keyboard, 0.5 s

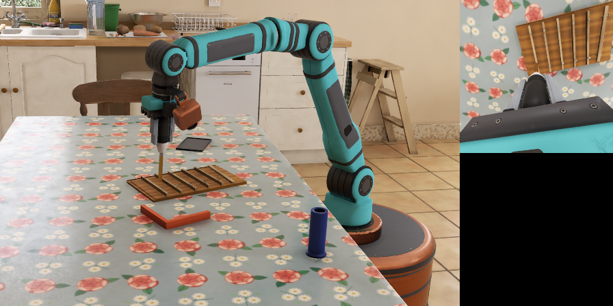R -170 466 1606, -6 99 10, 83 -1 56, 36. Base. Camera 1395, 1 30 95, 100 -3 0

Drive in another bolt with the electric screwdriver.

> d2 r1 s5 k4 l2 x10
